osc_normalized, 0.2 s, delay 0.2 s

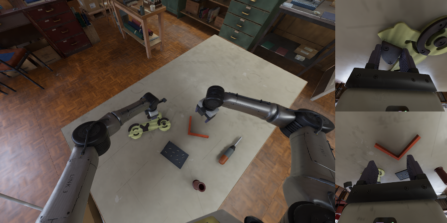R 442 -290 158, 0 0 -100, -95 -31 0, 71. L 588 -12 29, 1 5 -100, -98 -18 -2, 46. Base. Head -16 62. Camera 222 -17 733, 45 -13 -88, -27 -96 0

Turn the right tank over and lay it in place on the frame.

[0.000, 0.000, 0.000, 0.000, 0.000, 0.000, -0.50, -0.001, -0.002, -0.013, -0.013, 0.004, 0.000, 0.30, 0.000, 0.000, 0.000, 0.000, 0.000]
